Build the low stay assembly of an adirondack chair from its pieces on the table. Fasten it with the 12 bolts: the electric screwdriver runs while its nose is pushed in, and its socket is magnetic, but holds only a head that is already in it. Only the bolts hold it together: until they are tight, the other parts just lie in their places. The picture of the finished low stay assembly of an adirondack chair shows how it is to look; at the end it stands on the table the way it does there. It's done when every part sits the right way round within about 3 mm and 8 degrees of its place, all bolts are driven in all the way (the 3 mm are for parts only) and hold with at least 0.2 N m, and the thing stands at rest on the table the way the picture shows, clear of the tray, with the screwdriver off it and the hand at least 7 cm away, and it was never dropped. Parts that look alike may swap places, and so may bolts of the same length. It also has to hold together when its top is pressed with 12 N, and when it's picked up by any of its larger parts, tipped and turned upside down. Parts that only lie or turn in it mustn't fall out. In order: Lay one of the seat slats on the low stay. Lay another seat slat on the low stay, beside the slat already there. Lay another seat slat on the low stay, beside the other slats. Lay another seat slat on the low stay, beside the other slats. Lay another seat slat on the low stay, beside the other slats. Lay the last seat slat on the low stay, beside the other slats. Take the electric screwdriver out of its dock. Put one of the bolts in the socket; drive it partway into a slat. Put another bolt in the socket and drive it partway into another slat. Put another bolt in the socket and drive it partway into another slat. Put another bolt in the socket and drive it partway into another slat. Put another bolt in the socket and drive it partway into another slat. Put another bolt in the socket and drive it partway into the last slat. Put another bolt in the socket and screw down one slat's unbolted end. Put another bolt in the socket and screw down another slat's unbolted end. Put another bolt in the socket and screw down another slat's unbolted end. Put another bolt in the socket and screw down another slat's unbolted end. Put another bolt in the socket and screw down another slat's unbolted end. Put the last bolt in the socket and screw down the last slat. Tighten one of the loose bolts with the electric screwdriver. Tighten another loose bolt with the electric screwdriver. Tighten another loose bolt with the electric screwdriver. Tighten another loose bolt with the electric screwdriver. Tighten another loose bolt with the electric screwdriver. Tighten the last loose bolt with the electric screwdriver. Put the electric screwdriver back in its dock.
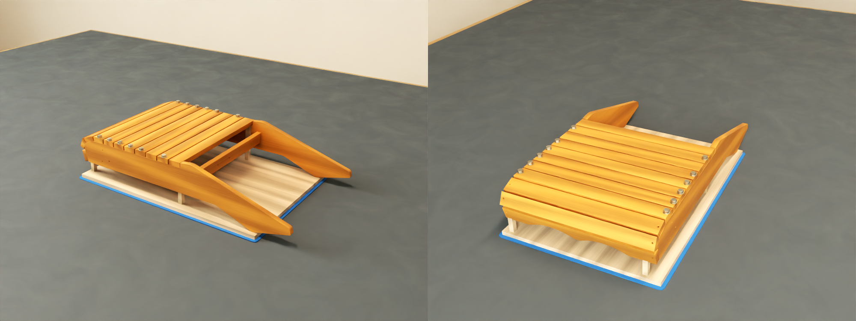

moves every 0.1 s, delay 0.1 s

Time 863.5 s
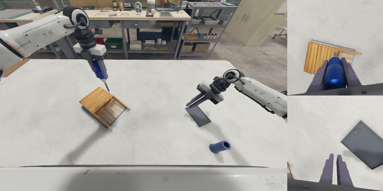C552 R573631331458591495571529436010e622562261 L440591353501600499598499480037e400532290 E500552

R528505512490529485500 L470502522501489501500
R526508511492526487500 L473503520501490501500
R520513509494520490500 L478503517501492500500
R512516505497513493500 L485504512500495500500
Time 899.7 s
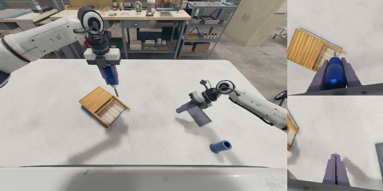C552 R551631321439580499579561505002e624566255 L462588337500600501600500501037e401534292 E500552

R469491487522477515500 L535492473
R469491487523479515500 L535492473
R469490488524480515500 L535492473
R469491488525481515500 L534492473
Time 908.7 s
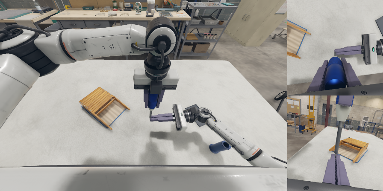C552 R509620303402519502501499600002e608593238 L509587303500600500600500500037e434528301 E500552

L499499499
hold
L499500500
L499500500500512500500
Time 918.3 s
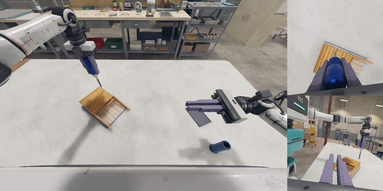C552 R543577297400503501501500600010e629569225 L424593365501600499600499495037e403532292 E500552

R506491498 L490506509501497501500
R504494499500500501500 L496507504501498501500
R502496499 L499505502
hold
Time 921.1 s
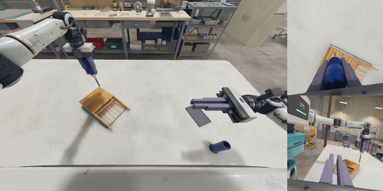C552 R546573296400501501501500600010e630567224 L419597370501600500600499501037e408534295 E500552

L500503502
L500503500
L500502500
L500501500
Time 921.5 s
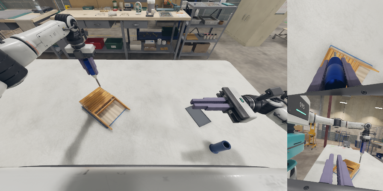C552 R546573296400501501501500600010e630567224 L419599370500600500600500501037e409534295 E500552

L500501499
L500501499
L500501500
hold
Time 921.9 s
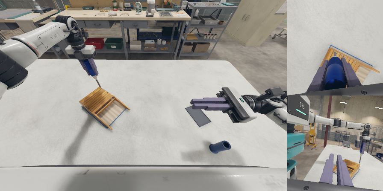C552 R546573296400501501501500600010e630567224 L419600370501600500600499501037e409535295 E500552

hold
hold
hold
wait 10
L500499500
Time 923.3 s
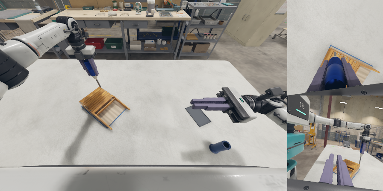C552 R546573296400501501501500600010e630567224 L419600370501600500600499501037e409535295 E500552

L499499500
L499500500
hold
hold
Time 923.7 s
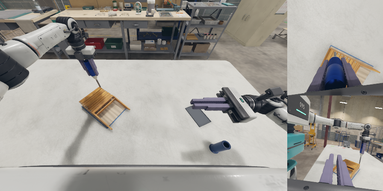C552 R546573296400501501501500600010e630567224 L419601370501600500600499501037e409535295 E500552

L500500500
hold
L500500500
L500500500
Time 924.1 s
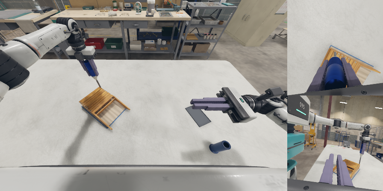C552 R546573296400501501501500600010e630567224 L419601370501600500600499501037e409535295 E500552

hold
hold
hold
hold
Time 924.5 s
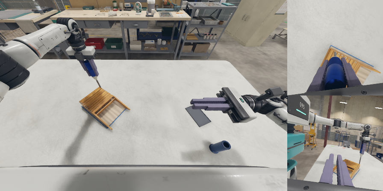C552 R546573296400501501501500600010e630567224 L419601371501600500600499501037e409536296 E500552

hold
hold
hold
hold
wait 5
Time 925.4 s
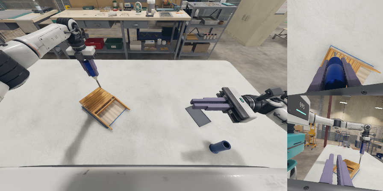C552 R546573296400501501501500600010e630567224 L419601371501600500600499501037e409536296 E500552

hold
hold
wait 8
L501499499
L503500498
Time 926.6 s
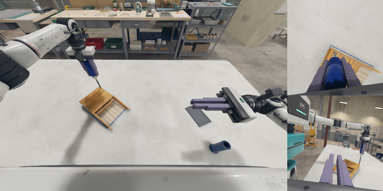C552 R546573296400501501501500600010e630567224 L419601370501600500600499501037e409536296 E500552

L503500499
hold
L499499501
L496499502
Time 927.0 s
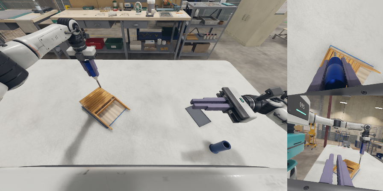C552 R546573296400501501501500600010e630567224 L420602370500600501600500501037e409536295 E500552

L496500502
hold
L500500500
L501500500
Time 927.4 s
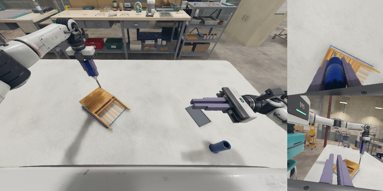C552 R546573296400501501501500600010e630567224 L419602371501600500600499501037e410536296 E500552

L501500500
hold
L500500500
hold
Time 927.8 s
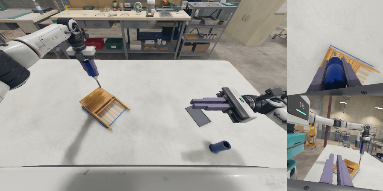C552 R546573296400501501501500600010e630567224 L419602371501600500600499501037e410536296 E500552

hold
hold
hold
hold
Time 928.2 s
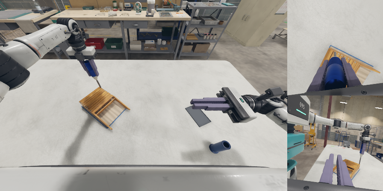C552 R546573296400501501501500600010e630567224 L419602370501600500600499501037e409536296 E500552

hold
hold
hold
hold
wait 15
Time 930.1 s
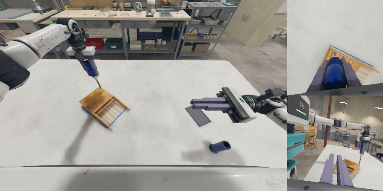C552 R546573296400501501501500600010e630567224 L419602370501600500600499501037e409536296 E500552

hold
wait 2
L500501500
L500502500
L500504500
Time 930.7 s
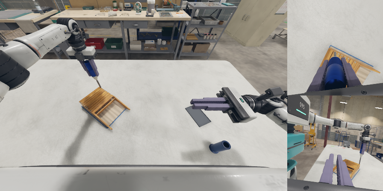C552 R546573296400501501501500600010e630567224 L419602370501600500600499501037e409536296 E500552

L500505500
L500505500
L500505500
R500500501
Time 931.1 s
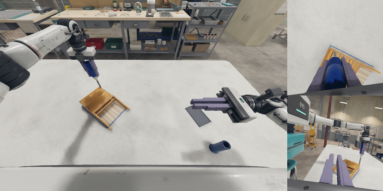C552 R546573296400501501501500600010e630567224 L419602370501600501600499501037e409536296 E500552

hold
hold
L500505500
hold
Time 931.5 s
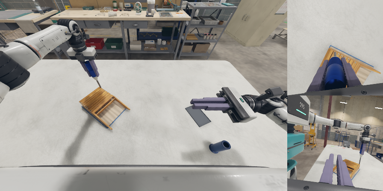C552 R546573297400501501501500600010e630567224 L419602370501600501600499501037e409536296 E500552

hold
hold
hold
hold
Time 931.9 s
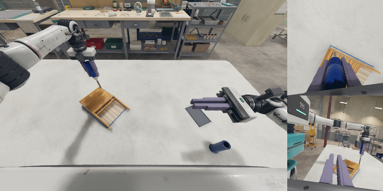C552 R546573297400501501501500600010e630567224 L419603370501600501600499501037e409536296 E500552

hold
L500505500
hold
hold
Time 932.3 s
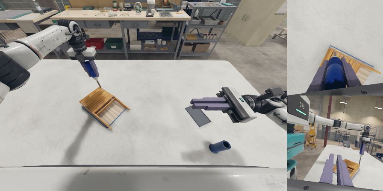C552 R546573297400501501501500600010e630567224 L419603370500600501600500501037e409536296 E500552

hold
hold
hold
L500505500
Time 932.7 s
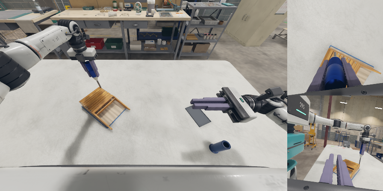C552 R546573296400501501501500600010e630567224 L419603370501600501600499501037e409536296 E500552

hold
hold
hold
hold
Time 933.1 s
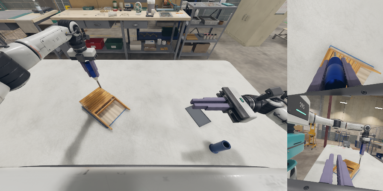C552 R546573297400501501501500600010e630567224 L419603370501600501600499501037e409536296 E500552

L500505500
hold
hold
hold
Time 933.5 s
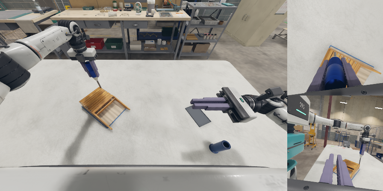C552 R546573297400501501501500600010e630567224 L419603370501600501600499501037e409537296 E500552

hold
L500505500
hold
hold
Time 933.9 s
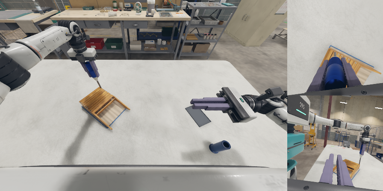C552 R546573297400501501501500600010e630567224 L419603371501600501600499501037e409537296 E500552

hold
hold
L500505500
hold
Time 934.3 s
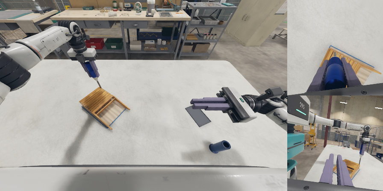C552 R546573297400501501501500600010e630567224 L419604370501600501600499501037e409537296 E500552

hold
hold
L500505500
hold
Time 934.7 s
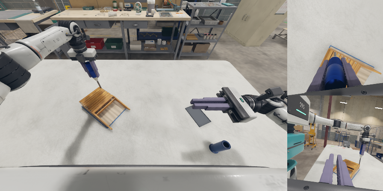C552 R546573297400501501501500600010e630567224 L419604371501600501600499501037e409537296 E500552

hold
hold
hold
hold
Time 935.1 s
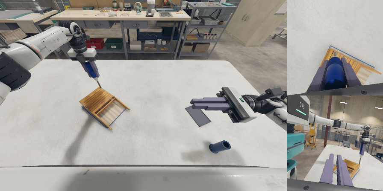C552 R546573297400501501501500600010e630567224 L419604371500600501600500501037e409537296 E500552

hold
hold
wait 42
L499501500
L499496500
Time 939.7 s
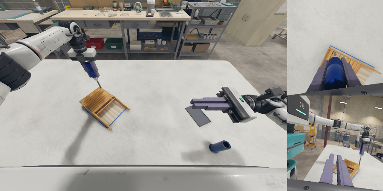C552 R546573297400501501501500600010e630567224 L419604371500600501600500501037e409537296 E500552

L496483495
L491465488
L484458477
L479467468
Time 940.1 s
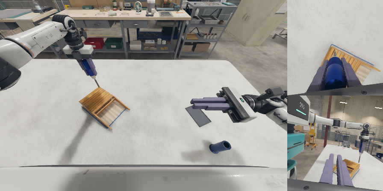C552 R546573296400501501501500600010e630567224 L417596368500600501600500501037e404533293 E500552

L474481461
L472491458
L472499457
L474506459
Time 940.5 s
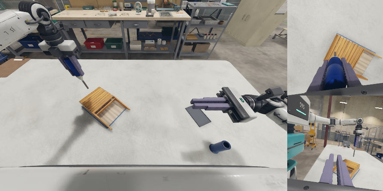C552 R546573296400501501501500600010e630567224 L407587352500600501600500501037e385531279 E500552

L479513466
L485519476
L490519485
L494515491
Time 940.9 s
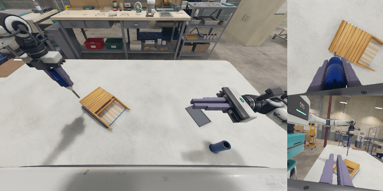C552 R546573296400501501501500600010e630567224 L397593337500600501600500501037e374534265 E500552

L496508495
L498504498
hold
hold
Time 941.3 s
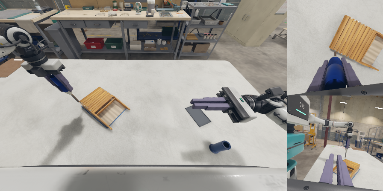C552 R546573296400501501501500600010e630567224 L395598335501600501600499501037e372536262 E500552

hold
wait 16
L500500501
L501502503
L502504505
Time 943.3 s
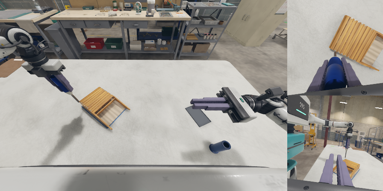C552 R546573296400501501501500600010e630567224 L395599335501600501600499501037e372536263 E500552

L501505504
L501504503
L500503501
L500502500
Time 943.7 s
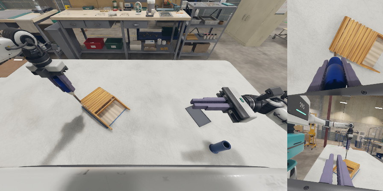C552 R546573296400501501501500600010e630567224 L396601337501600500600499501037e373536264 E500552

L500501500
L500500500
hold
hold
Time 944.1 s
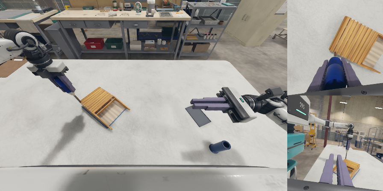C552 R546573296400501501501500600010e630567224 L395602337500600500600500501037e373537264 E500552

hold
hold
hold
hold
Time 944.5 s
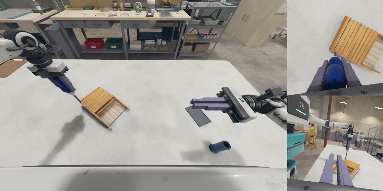C552 R546573296400501501501500600010e630567224 L395602337501600500600499501037e373537264 E500552

Le501510500
hold
hold
hold
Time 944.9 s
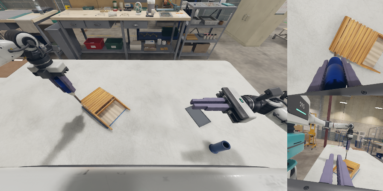C552 R546573296400501501501500600010e630567224 L395602337501600500600499501037e374540264 E500552

hold
hold
hold
hold
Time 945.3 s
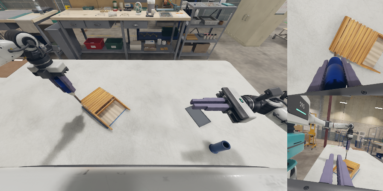C552 R546573296400501501501500600010e630567224 L395602337501600500600499501037e374540264 E500552

hold
hold
hold
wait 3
L501500500
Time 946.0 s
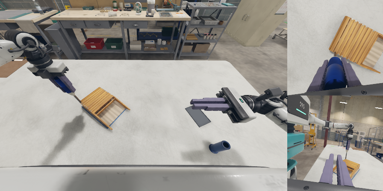C552 R546573296400501501501500600010e630567224 L395602337501600500600499501037e374540264 E500552

L502500500
L503500499
hold
L499500500
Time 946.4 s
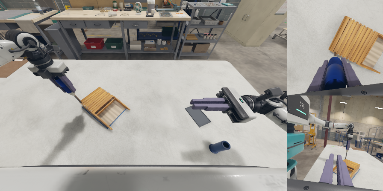C552 R546573296400501501501500600010e630567224 L396602337500600501600500501037e374540264 E500552

L496499500
L496500499
hold
L499499500
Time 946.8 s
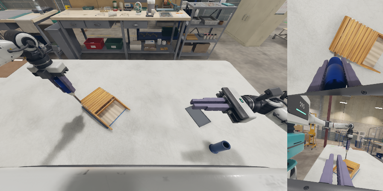C552 R546573296400501501501500600010e630567224 L395602336501600501600499501037e373540264 E500552

L501499502
L502499503
L502499503
L501500502
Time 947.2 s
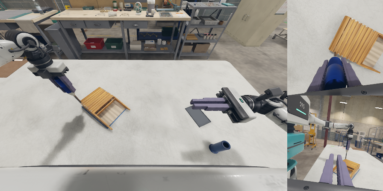C552 R546573296400501501501500600010e630567224 L396602337500600500600500501037e374540265 E500552

L500499500
hold
L499500500
L500500500501509500500
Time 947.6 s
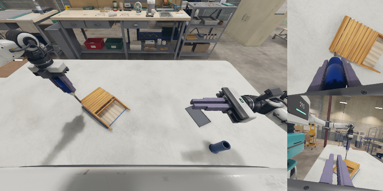C552 R546573296400501501501500600010e630567224 L396602337500600500600500501037e374540265 E500552

L500500500501527500500
L500499501500541500500
L500498501500545500500
L500499500501545500500
